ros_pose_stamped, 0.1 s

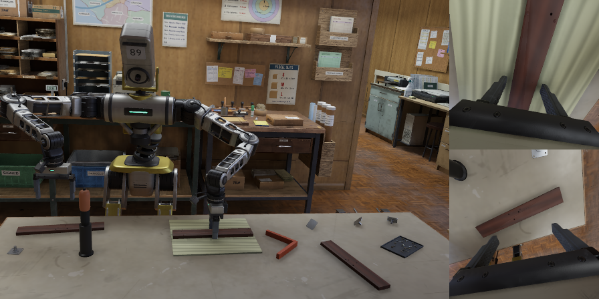R 420 -259 891, 0 0 -100, -2 -100 0, 110. L 454 320 784, 0 0 -100, -100 -10 0, 70. Base. Camera 1884 205 1515, -96 9 -28, 8 100 6
right_pose: {position: {x: 0.4198, y: -0.2589, z: 0.8907}, orientation: {x: -1.000, y: 0.010, z: 0.002, w: 0.001}}
right_gripper: {position: 0.1100}
left_pose: {position: {x: 0.4540, y: 0.3197, z: 0.7837}, orientation: {x: 0.740, y: -0.673, z: 0.000, w: 0.002}}
left_gripper: {position: 0.0696}
base: {forward: 0.0000, left: 0.0000, turn_left: 0.000}

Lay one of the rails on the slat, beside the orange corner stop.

right_pose: {position: {x: 0.4217, y: -0.2531, z: 0.8827}, orientation: {x: -0.996, y: 0.091, z: 0.002, w: 0.001}}
right_gripper: {position: 0.1040}
left_pose: {position: {x: 0.4550, y: 0.3197, z: 0.7928}, orientation: {x: 0.740, y: -0.672, z: 0.000, w: 0.002}}
base: {forward: -0.0001, left: 0.0000, turn_left: 0.000}
